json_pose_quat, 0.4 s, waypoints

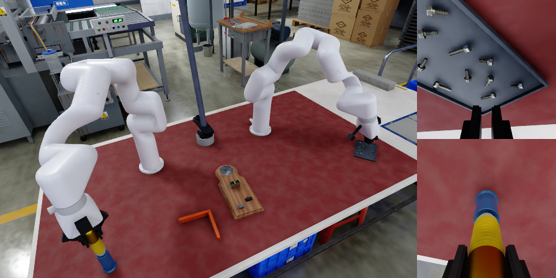R 506 -589 192, 1 0 -100, -26 97 0, 34. L 454 715 57, 7 40 -91, -99 16 0, 9. Camera 1057 -404 858, -74 30 -60, 41 91 -6
{"right": {"position": [0.506, -0.589, 0.192], "rotation": [0.003, -0.130, 0.992, 0.000], "gripper": 0.034}, "left": {"position": [0.454, 0.715, 0.057], "rotation": [0.160, -0.634, 0.745, 0.133], "gripper": 0.009}}

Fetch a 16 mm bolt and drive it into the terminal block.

{"right": {"position": [0.506, -0.590, 0.192], "gripper": 0.021}, "left": {"position": [0.452, 0.713, 0.050], "rotation": [0.160, -0.641, 0.739, 0.131], "gripper": 0.010}}
